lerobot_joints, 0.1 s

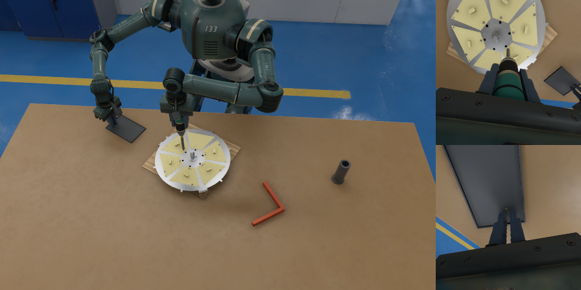R joints 62 40 -68 93 -111 94 -46, 490 -201 21, 1 0 -100, 100 8 1, 8. L joints 97 38 -85 102 -82 99 90, 448 147 203, 0 0 -100, 42 -91 0, 36. Torso joints 315. Base. Camera 1065 728 1173, -50 -34 -80, -56 83 0
{"right_j1.pos": 61.6, "right_j2.pos": 39.6, "right_j3.pos": -67.9, "right_j4.pos": 92.6, "right_j5.pos": -111.4, "right_j6.pos": 93.8, "right_j7.pos": -46.5, "right_grip.pos": 8, "left_j1.pos": 97.3, "left_j2.pos": 38.4, "left_j3.pos": -84.6, "left_j4.pos": 102.4, "left_j5.pos": -82.4, "left_j6.pos": 98.6, "left_j7.pos": 89.6, "left_grip.pos": 33, "t1.pos": 314.7, "forward.pos": 0.0, "left.pos": 0.0, "turn_left.pos": 0.0}

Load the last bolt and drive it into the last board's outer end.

{"right_j1.pos": 61.1, "right_j2.pos": 39.4, "right_j3.pos": -68.2, "right_j4.pos": 92.4, "right_j5.pos": -111.8, "right_j6.pos": 93.2, "right_j7.pos": -46.4, "right_grip.pos": 8, "left_j1.pos": 97.1, "left_j2.pos": 38.5, "left_j3.pos": -84.7, "left_j4.pos": 102.6, "left_j5.pos": -82.7, "left_j6.pos": 98.4, "left_j7.pos": 89.5, "left_grip.pos": 20, "t1.pos": 314.8, "forward.pos": 0.0, "left.pos": 0.1, "turn_left.pos": 0.0}
